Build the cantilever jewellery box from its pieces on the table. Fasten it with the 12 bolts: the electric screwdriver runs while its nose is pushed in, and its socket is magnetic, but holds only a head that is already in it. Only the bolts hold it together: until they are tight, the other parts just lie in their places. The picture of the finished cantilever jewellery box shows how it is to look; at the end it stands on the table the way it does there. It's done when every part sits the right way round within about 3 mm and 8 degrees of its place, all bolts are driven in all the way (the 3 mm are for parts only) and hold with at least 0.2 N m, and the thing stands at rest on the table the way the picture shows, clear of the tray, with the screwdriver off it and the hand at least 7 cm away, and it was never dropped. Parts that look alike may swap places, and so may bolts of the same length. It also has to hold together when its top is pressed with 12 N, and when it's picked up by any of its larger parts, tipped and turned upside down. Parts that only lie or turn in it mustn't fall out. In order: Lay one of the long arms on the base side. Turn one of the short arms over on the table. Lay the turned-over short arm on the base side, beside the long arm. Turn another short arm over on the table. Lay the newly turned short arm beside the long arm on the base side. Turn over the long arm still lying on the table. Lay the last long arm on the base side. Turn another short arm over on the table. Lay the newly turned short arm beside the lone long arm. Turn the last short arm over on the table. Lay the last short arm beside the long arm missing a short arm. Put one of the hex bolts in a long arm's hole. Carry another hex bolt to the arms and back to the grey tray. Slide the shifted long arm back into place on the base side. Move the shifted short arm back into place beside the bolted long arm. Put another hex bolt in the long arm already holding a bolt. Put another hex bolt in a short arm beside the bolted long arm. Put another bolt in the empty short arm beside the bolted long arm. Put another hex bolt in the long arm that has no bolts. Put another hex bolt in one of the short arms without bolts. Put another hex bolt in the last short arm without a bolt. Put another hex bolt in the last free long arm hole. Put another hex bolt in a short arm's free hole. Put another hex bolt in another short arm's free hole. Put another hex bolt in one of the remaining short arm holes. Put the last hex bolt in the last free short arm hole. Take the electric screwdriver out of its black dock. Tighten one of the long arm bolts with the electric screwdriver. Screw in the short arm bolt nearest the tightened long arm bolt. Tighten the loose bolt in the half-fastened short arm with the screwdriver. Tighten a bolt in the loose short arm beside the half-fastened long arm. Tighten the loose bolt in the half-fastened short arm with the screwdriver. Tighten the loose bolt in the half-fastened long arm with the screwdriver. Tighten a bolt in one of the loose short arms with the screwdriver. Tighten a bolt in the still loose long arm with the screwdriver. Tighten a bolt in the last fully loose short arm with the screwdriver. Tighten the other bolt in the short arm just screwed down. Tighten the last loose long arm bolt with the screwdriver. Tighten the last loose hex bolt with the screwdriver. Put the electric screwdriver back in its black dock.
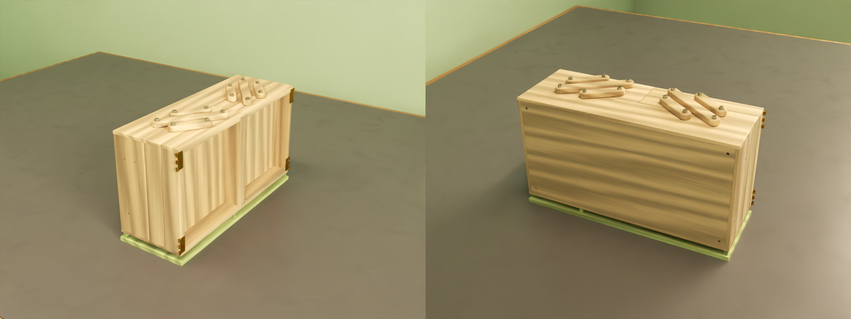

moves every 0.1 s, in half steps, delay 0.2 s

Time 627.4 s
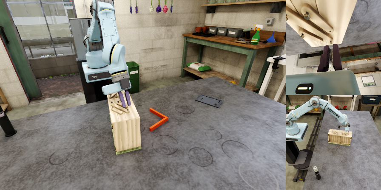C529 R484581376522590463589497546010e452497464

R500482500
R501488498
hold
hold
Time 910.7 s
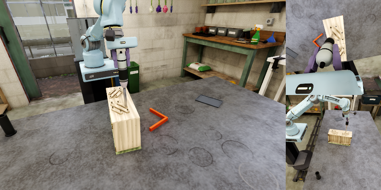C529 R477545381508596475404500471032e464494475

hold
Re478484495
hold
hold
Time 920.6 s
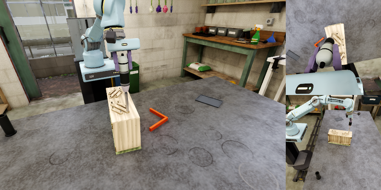C529 R479545372508596474404501471032e457501464

Re488494496
hold
hold
hold
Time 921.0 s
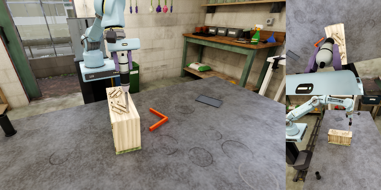C529 R479545372508596474404501471032e456500464

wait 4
R501514498
R500506500
R500496500
R500486500
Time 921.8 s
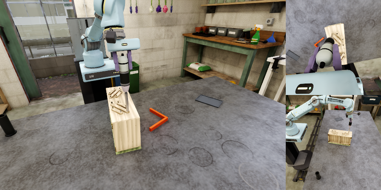C529 R479545372508596474404501471032e456500464

R496482498
R486476497
R478484495
R477496493
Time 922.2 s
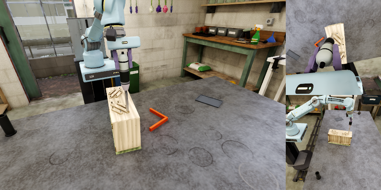C529 R479542372507597475404500472032e454500463

R481500493
R486498497
R491498500
R496498500
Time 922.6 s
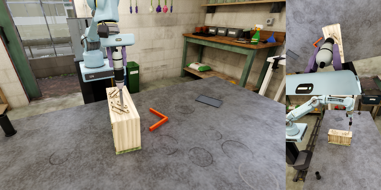C529 R474541370507597475404500472032e452499462

hold
hold
hold
hold
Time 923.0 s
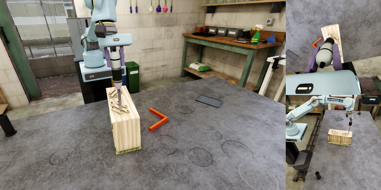C529 R473541370507597475404500472032e452499462

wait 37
R500502500
R500508500
R500510500
R499506502
R500508500
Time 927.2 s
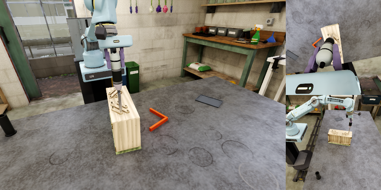C529 R473542370508596475404500472032e452499462

R502510501
R500512500
R500510500
R501510498
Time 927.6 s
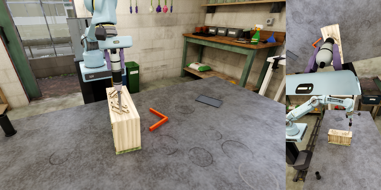C529 R473543370508596475404500472032e452499463

R502510501
R502512501
R500512500
R501512498
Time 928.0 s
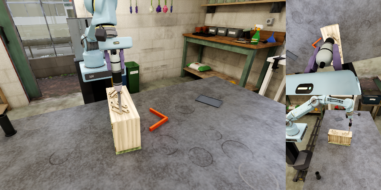C529 R473544370507596474404500472032e453499463

R501512498
hold
R500514500
hold
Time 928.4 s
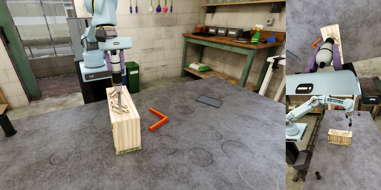C529 R473544370508596474404500471032e453499463

hold
hold
R501514498
hold
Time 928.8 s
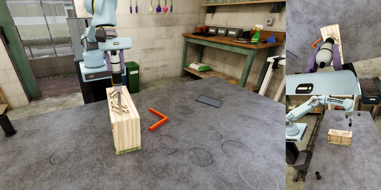C529 R473544370508596474404500471032e453498463

hold
R500516500
hold
R503514499
